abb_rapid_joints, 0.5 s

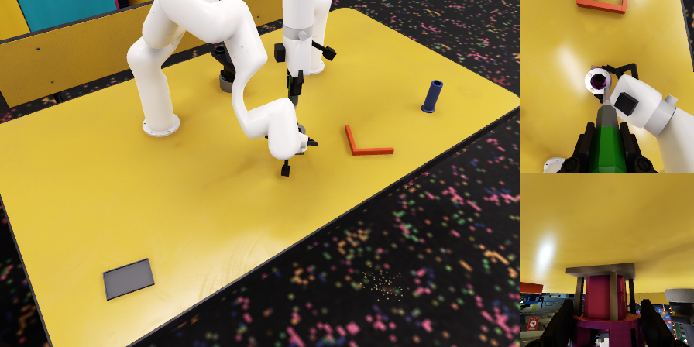R joints 35 33 -19 113 58 78 29, 417 -37 812, -53 59 -61, -74 -67 0, 72. L joints 39 9 9 101 -2 70 115, 419 -51 1023, 2 0 -100, 91 -40 2, 28. Camera 1148 -681 1674, -56 40 -73, 57 82 1
T_ROB_R: MoveAbsJ [35.3,33.4,-18.6,112.8,58.0,78.1,29.2], vmax, fine, tool0;
T_ROB_R: g_MoveTo 71.5;
T_ROB_L: MoveAbsJ [38.8,8.5,8.9,101.0,-2.2,69.7,114.6], vmax, fine, tool0;
T_ROB_L: g_MoveTo 28.0;

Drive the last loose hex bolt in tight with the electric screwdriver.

T_ROB_R: MoveAbsJ [35.4,33.4,-18.5,112.9,58.0,77.9,29.3], vmax, fine, tool0;
T_ROB_R: g_MoveTo 61.8;
T_ROB_L: MoveAbsJ [38.8,8.7,8.9,102.6,-2.2,68.3,114.7], vmax, fine, tool0;
T_ROB_L: g_MoveTo 0.0;
